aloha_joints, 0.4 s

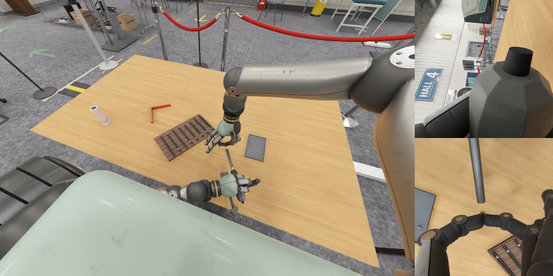R joints 104 -4 -114 84 -68 27 59, 461 66 104, -18 -2 -98, -47 88 7, 0, tips 0 -9 128, 23 83 143, 0 6 130, -23 82 143. L joints -12 34 -50 125 -3 0 11, 345 -91 111, 50 -86 0, 0 0 -100, 0, tips 0 4 140, 23 33 49, 0 18 74, -23 33 49. Torso joints 682. Base. Head 20 55. Camera 121 27 638, 54 20 -82, 35 -94 0
[-0.208, 0.585, -0.865, 2.173, -0.054, 0.002, 0.191, 0.00, 0.000, 0.004, 0.140, 0.023, 0.033, 0.049, 0.000, 0.018, 0.074, -0.023, 0.033, 0.049, 1.812, -0.065, -1.989, 1.463, -1.187, 0.463, 1.024, 0.00, 0.000, -0.009, 0.128, 0.023, 0.083, 0.143, 0.000, 0.006, 0.130, -0.023, 0.082, 0.143, 0.682, 0.000, 0.000, 0.000, 0.354, 0.959]

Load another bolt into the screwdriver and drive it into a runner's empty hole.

[-0.208, 0.587, -0.865, 2.179, -0.054, -0.007, 0.190, 0.00, 0.000, -0.003, 0.137, 0.017, -0.012, 0.021, 0.006, -0.011, 0.021, -0.017, -0.014, 0.020, 1.751, 0.096, -1.928, 1.532, -1.108, 0.493, 1.007, 0.00, 0.000, -0.006, 0.127, 0.023, 0.084, 0.142, 0.000, 0.004, 0.130, -0.023, 0.085, 0.142, 0.682, 0.000, 0.000, 0.000, 0.354, 0.959]
